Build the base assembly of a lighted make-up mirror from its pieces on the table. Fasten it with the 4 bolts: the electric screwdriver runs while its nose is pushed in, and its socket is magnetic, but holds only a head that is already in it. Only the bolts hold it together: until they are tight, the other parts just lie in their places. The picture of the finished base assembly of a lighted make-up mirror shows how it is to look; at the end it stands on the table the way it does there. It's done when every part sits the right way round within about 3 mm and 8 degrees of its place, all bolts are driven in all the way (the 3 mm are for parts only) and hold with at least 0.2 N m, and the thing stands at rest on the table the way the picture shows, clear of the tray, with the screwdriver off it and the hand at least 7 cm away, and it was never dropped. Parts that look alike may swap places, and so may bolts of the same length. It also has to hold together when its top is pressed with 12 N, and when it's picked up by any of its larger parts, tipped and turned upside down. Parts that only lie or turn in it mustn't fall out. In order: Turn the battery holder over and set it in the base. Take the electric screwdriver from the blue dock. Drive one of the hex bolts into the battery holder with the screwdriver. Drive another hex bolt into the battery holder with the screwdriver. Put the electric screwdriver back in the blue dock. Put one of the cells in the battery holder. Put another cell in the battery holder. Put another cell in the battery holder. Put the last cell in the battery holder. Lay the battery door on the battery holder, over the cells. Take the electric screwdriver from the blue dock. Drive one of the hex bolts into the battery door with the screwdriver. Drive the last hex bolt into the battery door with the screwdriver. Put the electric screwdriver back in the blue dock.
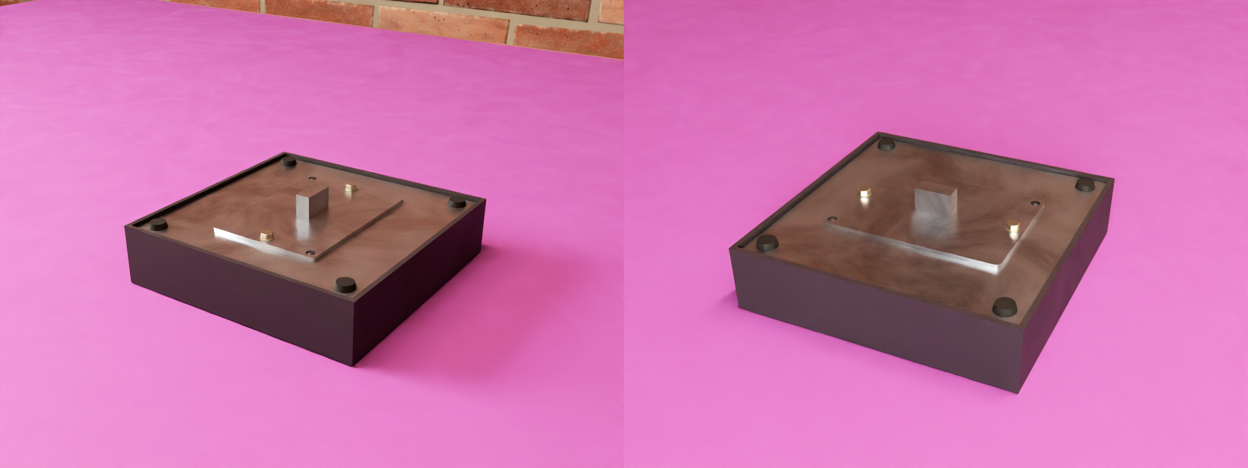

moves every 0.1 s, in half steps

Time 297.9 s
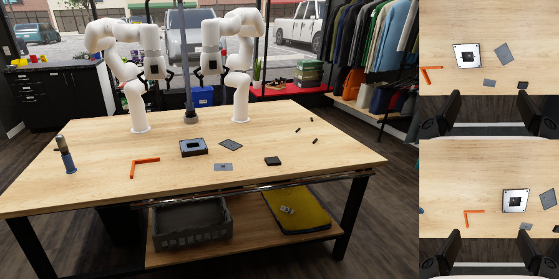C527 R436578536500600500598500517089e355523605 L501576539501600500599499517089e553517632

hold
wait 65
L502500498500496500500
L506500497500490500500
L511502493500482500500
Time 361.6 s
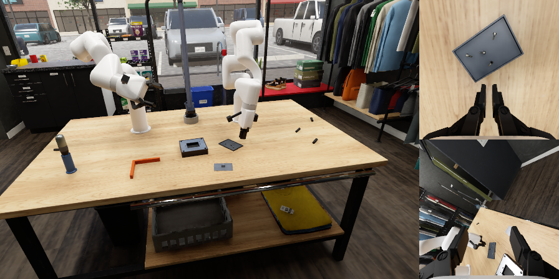C527 R443566479592524468461570440070e349527591 L541646544483598497483500599010e546517622

R424454532452476549500e533478580
R436468533458478556500e546476573
R438496531469480559500e556478558
R440518530479482560500e559480545
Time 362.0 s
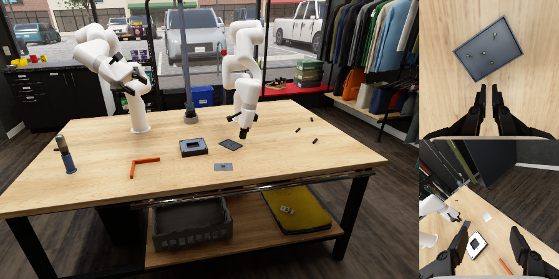C527 R428560486582549471453530417070e357522607 L540646544483598497483500599010e546517622

R433532527487484561500e563482535
R427544524497488560500e562486523
R421548524504488559500e561488513
R417548523508490557500e558488504
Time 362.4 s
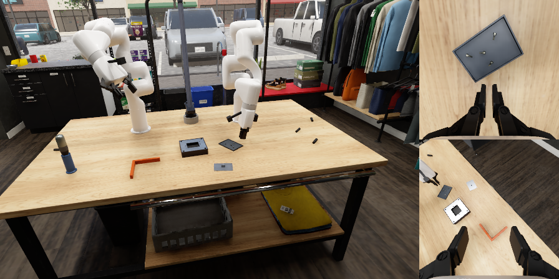C527 R412568492556579475454505411070e370519614 L541646544483598497483500599010e546517622

R415548523512494552500e551490497
R417544523515494548500e545492493
R419540523517496544500e542494488
R427530522516498538500e534496488
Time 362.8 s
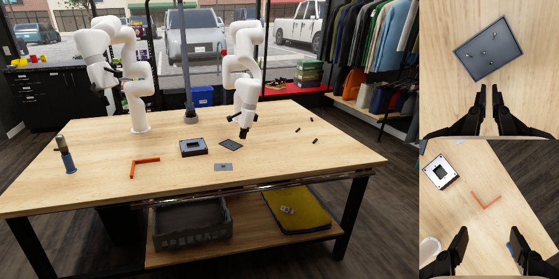C527 R394578497526595485457497410070e379518613 L541646544483598497483500599010e546517622

R431526523517498532500e528496487
R439518522515498528500
R452516517514500524500e518498486
R460510514510500517500
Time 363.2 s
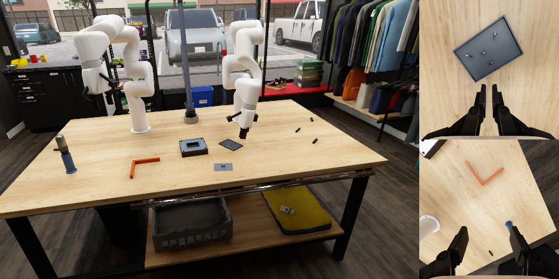C527 R381582501506600495458498409070e384517611 L541646544483598497483500599010e546517622

R471506511509500513500
R481504506505500509500
hold
R498500500
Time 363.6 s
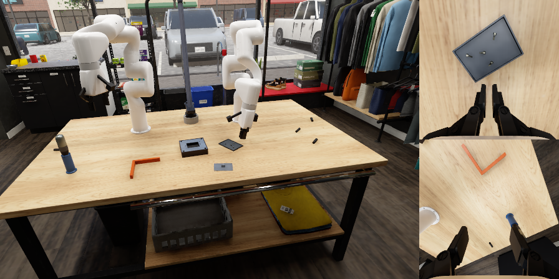C527 R377584503500600499458500409070e385517610 L541646544483598497483500599010e546517622

hold
hold
R500500500
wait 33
R492500497 L496498500500502498500
R475504493500496500500 L486492500501504492500
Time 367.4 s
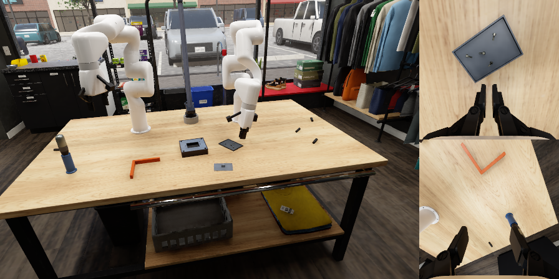C527 R375584503500600499459499409070e385517609 L540646544484599498484500599010e546517622

R449510486500492500500 L472486497502508484500
R428516478500488500500 L460484496503512476500
R410524472500484500500 L454488495503514472500
R405530469500482500500 L450496497501516468500
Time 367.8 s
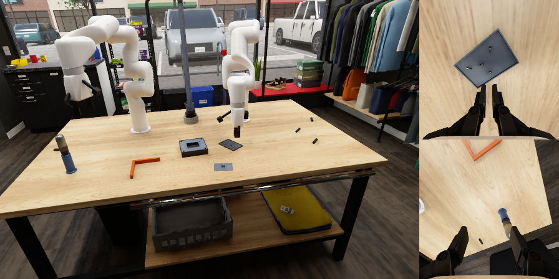C527 R359588497500600500468500405070e383516603 L531643543502600500493500600010e544517624

R401532469500482500500 L448506498501516468500
R403536469500484502500 L448516498501516470500
R408544474500484502500 L458520495501514474500
R424552478500484500500 L470516497500510482500
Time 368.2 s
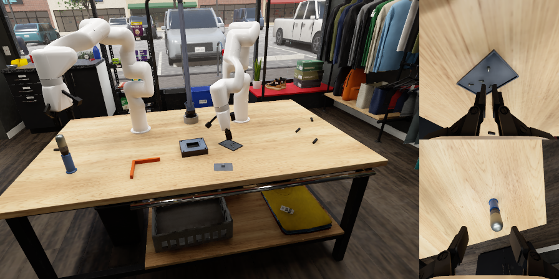C527 R338597491500600501481501402070e380517589 L521646542523597499505500600010e543518615

R439550483498486500500 L482508496499504490500
R457540489498490502500 L490504499500502496500
R474524495498494502500 L498500500
R490512497
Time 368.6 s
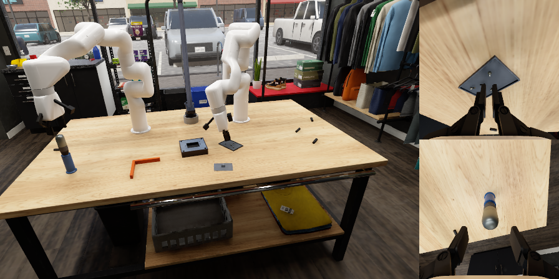C527 R330604489500600500488500401070e378519582 L520647542526596499506500600010e543519611

L502500500500500500500
hold
hold
R500500500 L500500500
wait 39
R502506500
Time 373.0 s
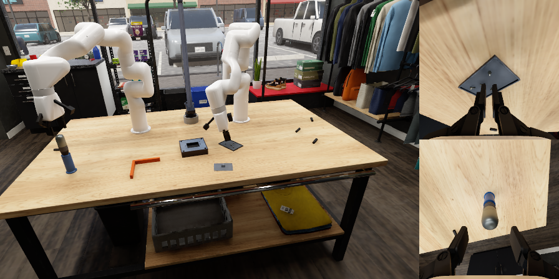C527 R330604489500600500488500401070e378519582 L520647542527596499506500600010e543519612

R504522498
R506538499500500500494
R504544500
R498542500500500500487
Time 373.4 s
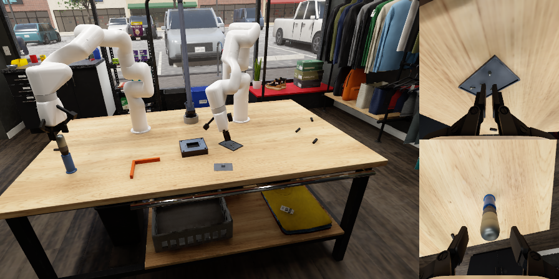C527 R331611489500600500488500401070e378520580 L520647542527596499506500600010e543519611

R496542500
R500544502500500500489
R500538502
R500526500
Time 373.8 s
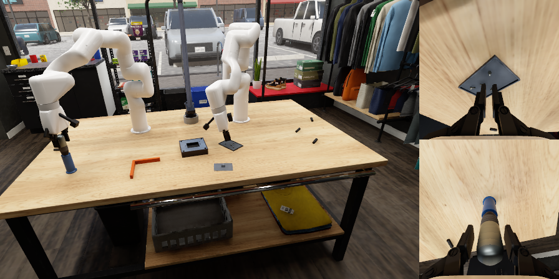C527 R331620489500600500488500401052e377521577 L520647542527596499506500600010e543519611

hold
hold
hold
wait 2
R500500500500500500460
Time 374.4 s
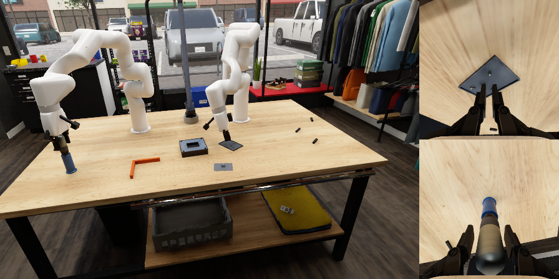C527 R331621489500600500488500401052e377521577 L520647542527596499506500600010e543519611

R500500500500500500460
R500500500500500500460
R500500500500500500460
R500500500500500500460
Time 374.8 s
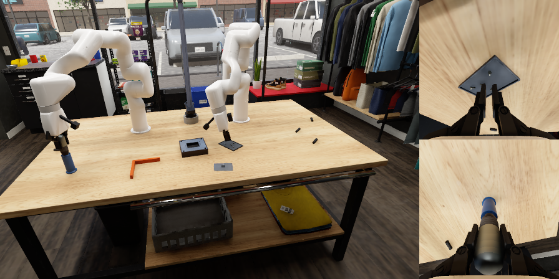C527 R331621489500600500488500401036e377521577 L520647542527596499506500600010e543519611

hold
hold
hold
hold
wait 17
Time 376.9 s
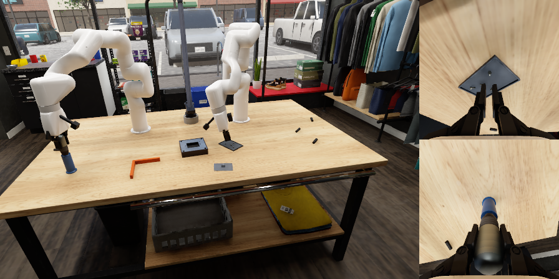C527 R331621489500600499488499401036e377521577 L520647542527596499506500600010e543519611

L500504500
L500508502
L502512502
L502510500
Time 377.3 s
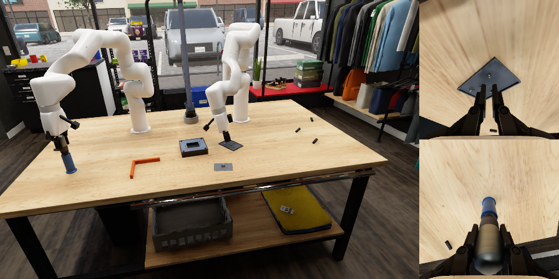C527 R331621489500600499488499401036e377521577 L520649542527596499506500600010e543519610

L502510500
L498510500
L498512500
L498512500
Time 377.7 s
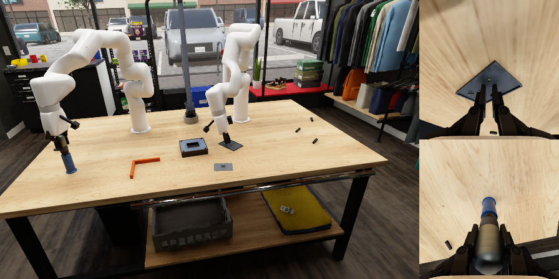C527 R331621489500600499488499401036e377521577 L520651542527596499506500600010e543520608

L500510500
L498510500
L500510500
L500510502
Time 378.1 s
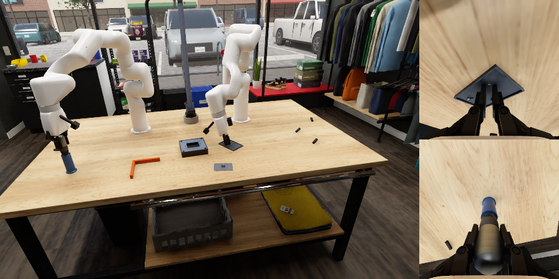C527 R331621489500600499488499401036e377521577 L520653542527596499506500600010e543520606

R500500500500500500500 L500500500
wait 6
L500500500500500500495
L500502500500500500495
L500504500500500500495
